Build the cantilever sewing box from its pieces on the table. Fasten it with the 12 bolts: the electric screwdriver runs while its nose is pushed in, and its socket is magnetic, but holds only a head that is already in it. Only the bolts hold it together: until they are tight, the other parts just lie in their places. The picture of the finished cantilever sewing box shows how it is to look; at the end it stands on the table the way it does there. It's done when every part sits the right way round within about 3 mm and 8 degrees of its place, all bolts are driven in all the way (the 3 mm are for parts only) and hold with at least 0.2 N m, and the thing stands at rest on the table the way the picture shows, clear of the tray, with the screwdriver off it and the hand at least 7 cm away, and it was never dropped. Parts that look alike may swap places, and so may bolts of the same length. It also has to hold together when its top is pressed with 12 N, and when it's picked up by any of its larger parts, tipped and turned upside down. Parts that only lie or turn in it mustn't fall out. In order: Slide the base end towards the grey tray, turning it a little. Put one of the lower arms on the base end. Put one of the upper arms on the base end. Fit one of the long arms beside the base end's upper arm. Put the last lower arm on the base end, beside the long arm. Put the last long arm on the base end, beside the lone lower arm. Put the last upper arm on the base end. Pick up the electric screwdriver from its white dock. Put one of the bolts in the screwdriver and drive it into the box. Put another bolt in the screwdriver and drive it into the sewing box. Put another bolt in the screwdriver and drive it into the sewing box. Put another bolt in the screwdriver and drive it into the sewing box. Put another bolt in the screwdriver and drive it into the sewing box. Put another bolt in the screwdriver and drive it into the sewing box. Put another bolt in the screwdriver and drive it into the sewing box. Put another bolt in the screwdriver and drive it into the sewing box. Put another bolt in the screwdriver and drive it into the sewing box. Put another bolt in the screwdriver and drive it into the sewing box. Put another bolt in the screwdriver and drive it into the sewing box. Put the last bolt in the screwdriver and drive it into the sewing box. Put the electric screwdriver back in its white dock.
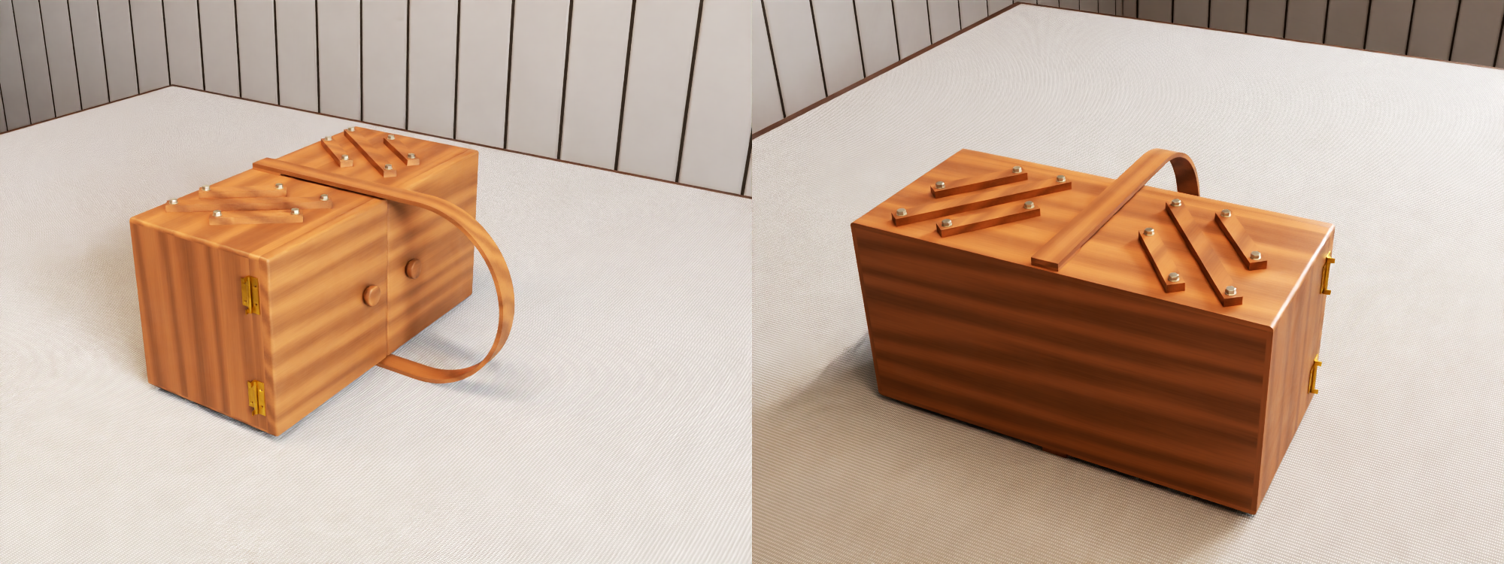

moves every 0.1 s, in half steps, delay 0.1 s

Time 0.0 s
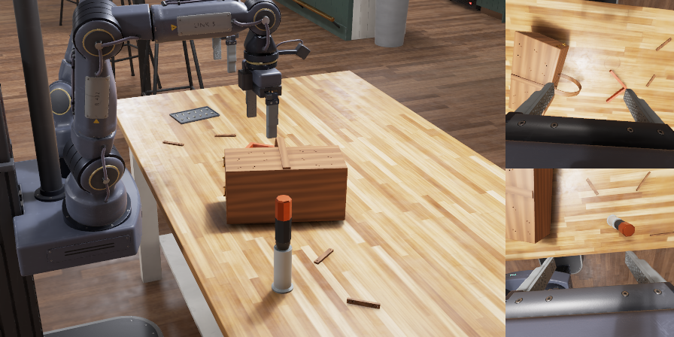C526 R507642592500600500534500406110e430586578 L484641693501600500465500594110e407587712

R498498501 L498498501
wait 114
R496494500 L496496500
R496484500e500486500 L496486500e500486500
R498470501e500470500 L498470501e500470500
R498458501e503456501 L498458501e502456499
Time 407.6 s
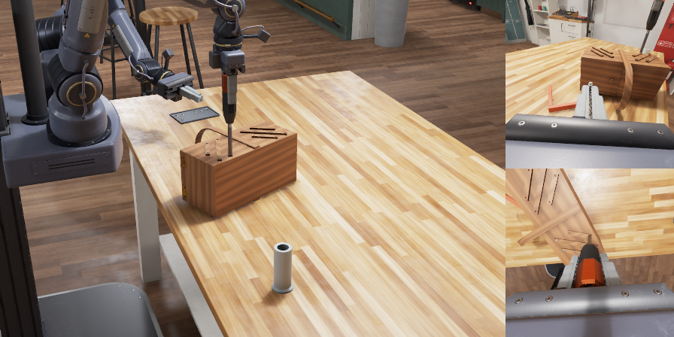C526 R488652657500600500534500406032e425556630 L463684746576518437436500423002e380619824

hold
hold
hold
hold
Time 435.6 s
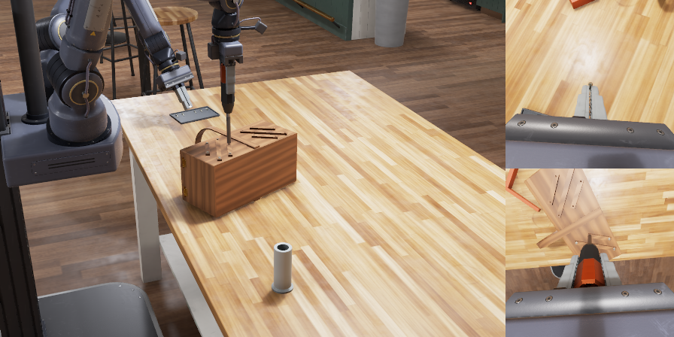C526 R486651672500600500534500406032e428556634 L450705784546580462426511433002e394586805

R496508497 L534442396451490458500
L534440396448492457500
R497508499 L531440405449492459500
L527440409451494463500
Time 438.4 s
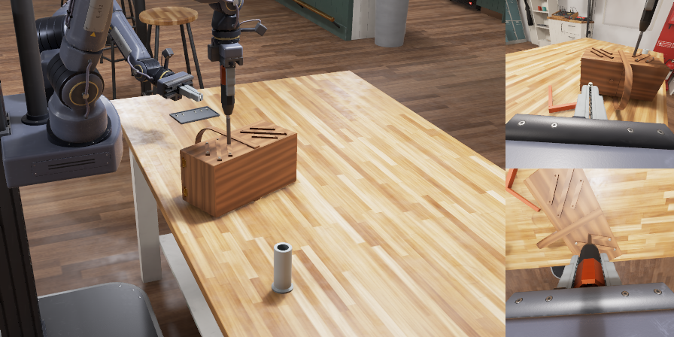C526 R486652671500600500534500406032e428556634 L463683746576517437436500423002e376623825

hold
hold
hold
hold
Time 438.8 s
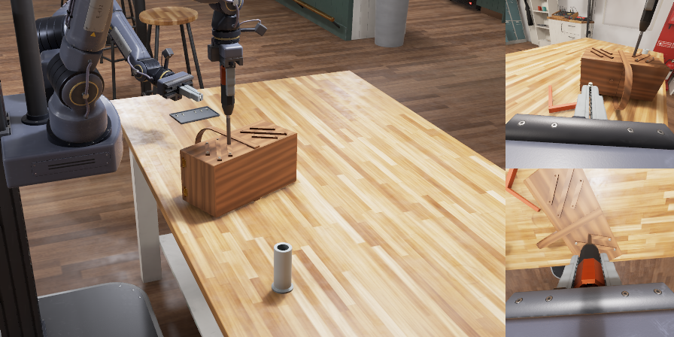C526 R486652671500600500534500406032e428556634 L463683746576517437436500423002e376623825

hold
hold
hold
hold
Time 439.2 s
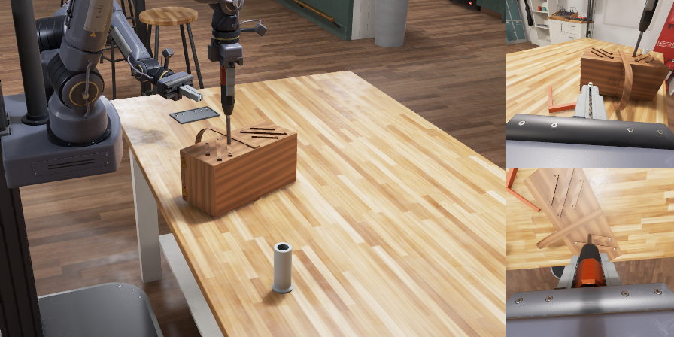C526 R486652671500600500534500406032e428556634 L463683746576517437436500423002e376623825

hold
hold
hold
hold
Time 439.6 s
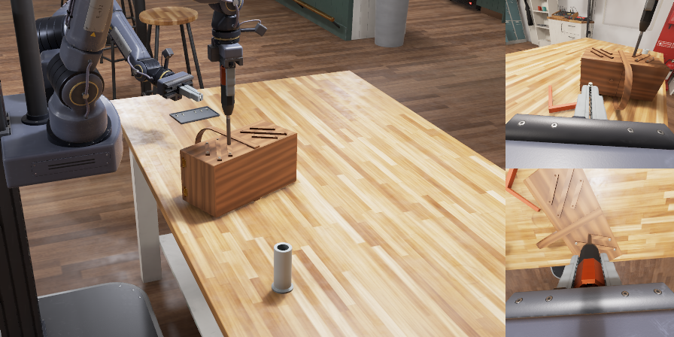C526 R486652671500600500534500406032e428556634 L463683746576517437436500423002e376623825

hold
hold
hold
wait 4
R496500497
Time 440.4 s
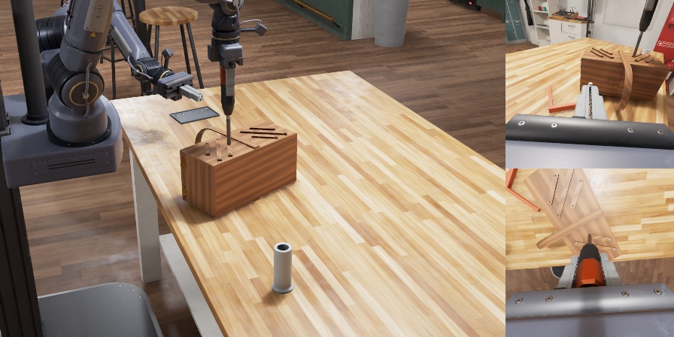C526 R486652671500600500534500406032e428556634 L463683746576517437436500423002e376623825

R498496496500498500500
R499496498500494500500
R499498498500490500500
R497494499
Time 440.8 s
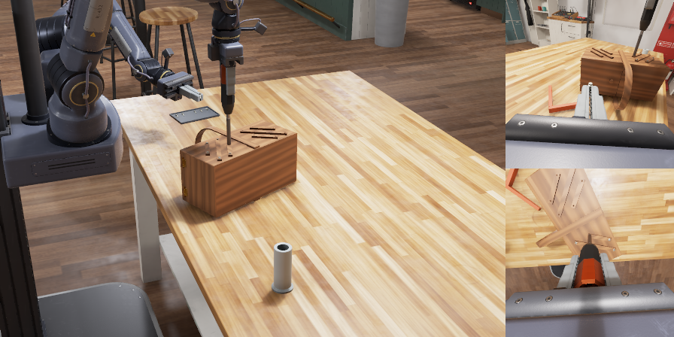C526 R487651671500600500537500407032e428556634 L463683746576517437436500423002e376623825

R497488499
R497478499
R495468507
R487462532
